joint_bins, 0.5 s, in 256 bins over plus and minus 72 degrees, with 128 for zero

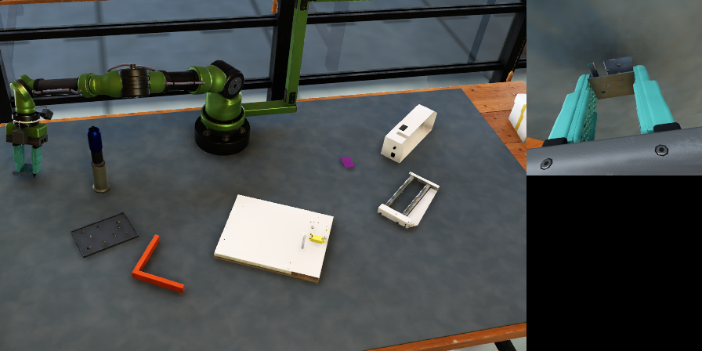R joints 57 68 -62 71 53 95 -128, 101 -557 45, 38 -10 -92, 39 92 6, 37. Camera 1477 -307 1243, -70 21 -68, 23 97 7

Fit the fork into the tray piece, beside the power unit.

125 137 124 90 104 162 175 73
